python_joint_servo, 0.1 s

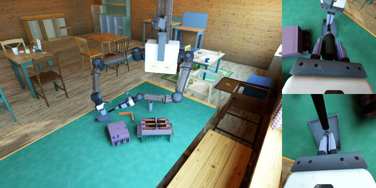R joints 57 71 -95 88 102 -47 78, 430 -461 64, 5 32 -95, 95 28 15, 4. L joints 39 -4 -84 86 12 -32 20, 373 -295 139, 30 -85 -43, -95 -27 -14, 37. Torso joints 408. Base. Camera 1560 101 1024, -84 -16 -53, -19 98 0
right.servo_j([1.001, 1.241, -1.651, 1.527, 1.784, -0.818, 1.361])
right.gripper.move(0.004)
left.servo_j([0.679, -0.072, -1.472, 1.495, 0.218, -0.564, 0.345])
left.gripper.move(0.037)
torso.move(0.408)
base.move(0.000, 0.000, 0.000)

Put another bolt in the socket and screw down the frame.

right.servo_j([1.008, 1.246, -1.652, 1.551, 1.767, -0.819, 1.389])
left.servo_j([0.678, -0.071, -1.471, 1.495, 0.216, -0.560, 0.345])
left.gripper.move(0.000)
